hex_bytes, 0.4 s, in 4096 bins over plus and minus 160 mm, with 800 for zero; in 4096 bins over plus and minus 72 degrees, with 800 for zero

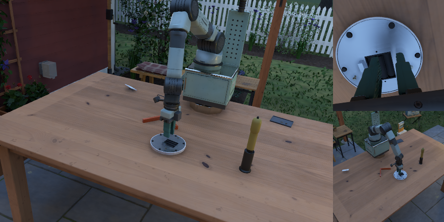R 63 641 1096, 1 100 0, 54 0 84, 26. Camera 696, 4 44 90, 100 -8 0

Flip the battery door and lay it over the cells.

B059D85AA7707EA98D12A
